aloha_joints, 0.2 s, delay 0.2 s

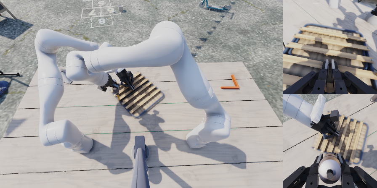R joints 63 43 -17 71 37 80 62, 351 140 203, 38 -23 -90, -51 -86 1, 38. L joints -12 71 -48 81 2 63 108, 442 47 49, -53 -53 -66, -75 65 8, 7. Camera -92 -3 811, 52 -2 -85, -4 -100 0
[-0.206, 1.235, -0.836, 1.415, 0.038, 1.097, 1.889, 0.08, 1.100, 0.749, -0.303, 1.234, 0.648, 1.391, 1.083, 0.44]

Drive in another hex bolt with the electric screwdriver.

[-0.203, 1.239, -0.828, 1.415, 0.043, 1.091, 1.886, 0.10, 1.095, 0.732, -0.307, 1.245, 0.644, 1.384, 1.083, 0.32]
